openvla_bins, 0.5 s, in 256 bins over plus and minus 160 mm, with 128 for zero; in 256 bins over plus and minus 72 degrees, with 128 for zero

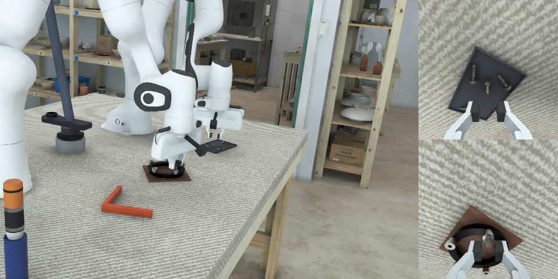R -103 74 1357, -9 95 29, -57 19 -80, 17. L 22 -18 1707, -9 95 29, -99 -13 10, 22. Camera 528, 9 -95 -29

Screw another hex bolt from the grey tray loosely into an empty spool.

128 128 128 135 59 107 55 128 128 128 128 128 128 70
